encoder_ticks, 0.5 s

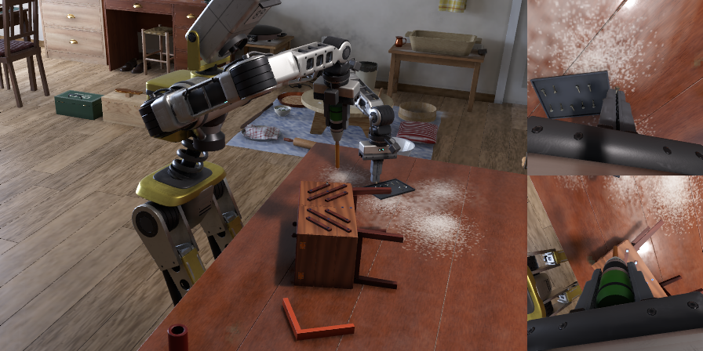R joints 118 4 -93 85 -59 79 -12, 380 102 336, 0 22 -98, 100 4 1, 37. L joints 90 72 -110 100 -93 69 -20, 407 385 70, 1 -2 -100, -75 -66 0, 2. Torso joints 389. Base. Camera 987 -1351 885, -45 79 -41, 86 50 2
3393,2095,986,3011,1372,2950,1906,37,3076,2872,795,3190,986,2838,1815,2,389,0,0,2048

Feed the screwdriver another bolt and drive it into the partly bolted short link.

3318,2203,1011,3093,1347,2753,1900,0,3099,2946,881,3281,1185,2791,1492,0,389,0,0,2048
